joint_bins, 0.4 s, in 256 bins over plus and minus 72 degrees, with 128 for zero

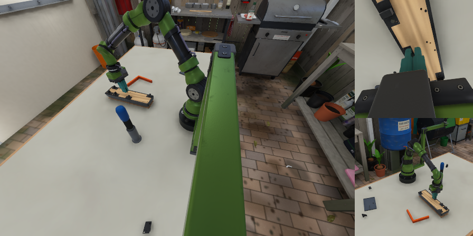R joints 27 35 24 92 -33 73 -4, 434 -63 88, -10 4 -99, -26 -97 -2, 5. Camera -3 427 540, 14 -60 -78, -97 -23 0

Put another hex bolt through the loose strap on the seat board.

128 129 129 129 125 124 119 0
